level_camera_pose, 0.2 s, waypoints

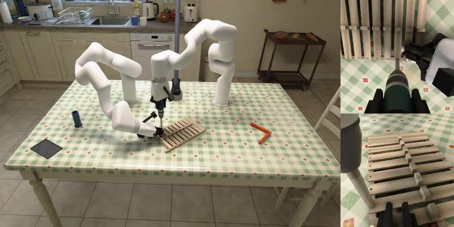R -62 847 1053, 78 50 38, 44 0 -90, 11. L -50 695 1099, 2 100 0, -76 2 -65, 34. Camera 891, 0 57 82, 100 -1 0
R485712513578550538544500410011 L488674525502600500424502435034

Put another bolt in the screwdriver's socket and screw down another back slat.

R484712513578550538544500410011 L488672525502600500424501435000
